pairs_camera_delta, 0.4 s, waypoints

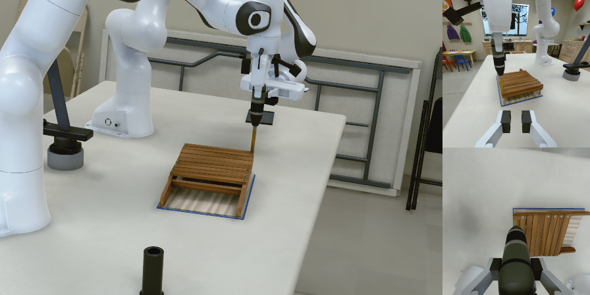R 103 -156 1918, -8 94 34, -14 33 -93, 37. L 131 -165 2127, -44 34 -83, -89 -22 39, 14. Camera 751, 8 -94 -34

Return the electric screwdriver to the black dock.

R: position x=-1 y=-2 z=-1 rotation rx=+0.1 ry=+0.1 rz=-0.1 grip=-35
